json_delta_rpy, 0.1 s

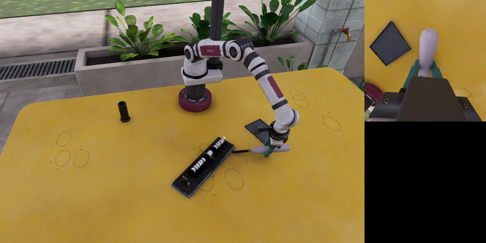R 419 203 45, -26 2 -97, 92 -29 -25, 30. Camera 1053 -237 860, -73 11 -68, 18 98 -2

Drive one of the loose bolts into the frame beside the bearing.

{"arm": {"position": {"x": 1.3, "y": 2.8, "z": 0.9}, "grip": 0.00}}
